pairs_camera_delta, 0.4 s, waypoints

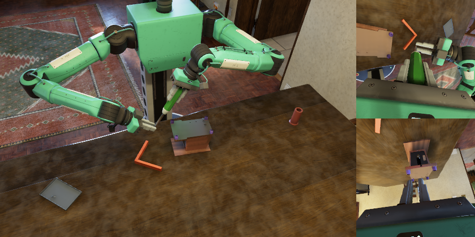R -111 35 1230, 74 29 61, -28 -68 67, 14. L -16 -81 1148, -50 69 52, -82 -20 -53, 29. Camera 1096, 2 -71 -71

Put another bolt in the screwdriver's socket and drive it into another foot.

R: position x=-40 y=+3 z=-20 rotation rx=+5.4 ry=+1.1 rz=+7.0 | L: position x=+5 y=-3 z=-9 rotation rx=+1.4 ry=+4.0 rz=-3.9 grip=-28
